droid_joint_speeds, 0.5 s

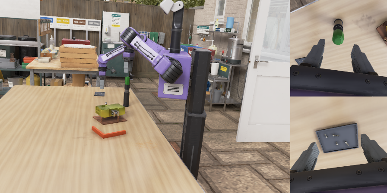R joints 124 39 19 75 -27 -68 14, 572 -419 830, 0 0 -100, -17 99 0, 94. L joints 125 -11 82 81 -23 -99 103, 345 -169 1015, 0 0 -100, 25 97 0, 60. Torso joints 679. Base. Camera 132 1656 1320, 4 -97 -25, -100 -6 7

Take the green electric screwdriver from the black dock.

[0.00, -0.02, 0.00, -0.01, 0.01, -0.01, 0.01, 0.00, 0.00, 0.01, -0.01, 0.01, 0.00, 0.01, 0.01, 0.37, 0.000, 0.000, 0.000, 0.002]
